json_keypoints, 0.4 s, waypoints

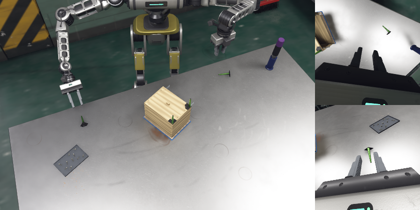R 547 -435 843, 81 31 -50, 36 -93 1, 34. L 400 311 1057, 0 1 -100, -44 90 1, 30. Base. Camera 1468 -22 2148, -57 1 -82, 3 100 -1
{"right": {"points": [450.3, -471.5, 903.7, 537.5, -409.4, 843.2, 556.9, -459.7, 843.6]}, "left": {"points": [399.6, 309.9, 1176.9, 388.8, 333.2, 1057.1, 410.5, 288.2, 1056.8]}, "base": [0.0, 0.0, 0.000]}

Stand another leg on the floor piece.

{"right": {"points": [453.0, -471.4, 870.5, 540.6, -409.9, 810.0, 559.6, -460.4, 810.3]}, "left": {"points": [399.8, 309.8, 1176.9, 389.0, 333.1, 1057.0, 410.7, 288.1, 1056.7]}, "base": [-0.2, 0.0, 0.000]}
